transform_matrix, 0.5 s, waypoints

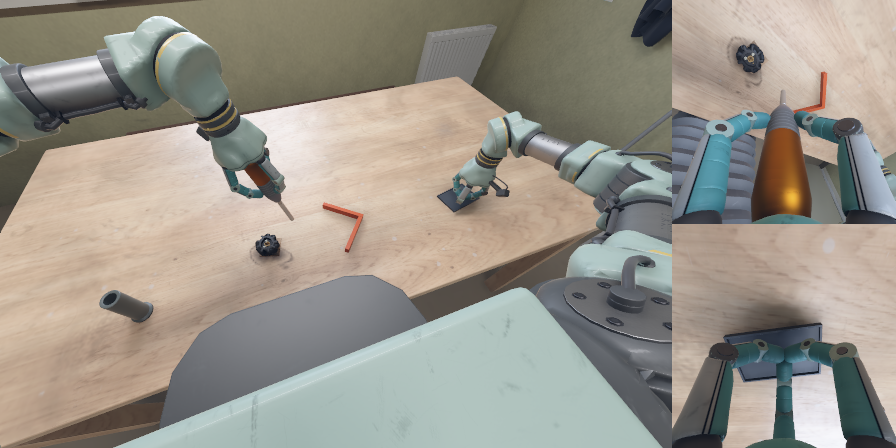R 439 -570 778, 0 2 -100, 46 89 2, 0, tips 0 -8 132, 7 4 132, -6 4 132. L 472 -8 995, 0 -24 -97, 93 -36 8, 29, tips 0 21 146, 19 -15 145, -20 -10 145. Base. Camera 95 -27 1355, 54 -19 -82, -33 -94 0
right matrix: -0.889 0.459 0.004 0.439 0.459 0.888 0.021 -0.570 0.006 0.020 -1.000 0.778; gripper: 0.000; thumb: 0.000 -0.008 0.132; index: 0.007 0.004 0.132; middle: -0.006 0.004 0.132
left matrix: 0.366 0.930 -0.003 0.472 0.904 -0.357 -0.236 -0.008 -0.221 0.084 -0.972 0.995; gripper: 0.029; thumb: 0.000 0.021 0.146; index: 0.019 -0.015 0.145; middle: -0.020 -0.010 0.145
base: 0.000 0.000 0.000

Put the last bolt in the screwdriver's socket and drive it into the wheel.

right matrix: -0.962 0.272 0.014 0.452 0.244 0.839 0.487 -0.369 0.121 0.472 -0.873 0.801; thumb: 0.000 -0.004 0.130; index: 0.002 0.002 0.129; middle: -0.002 0.001 0.129
left matrix: 0.366 0.931 -0.003 0.471 0.904 -0.357 -0.236 -0.008 -0.220 0.084 -0.972 0.996; gripper: 0.014; thumb: 0.000 -0.003 0.133; index: -0.010 0.005 0.124; middle: 0.007 0.004 0.128
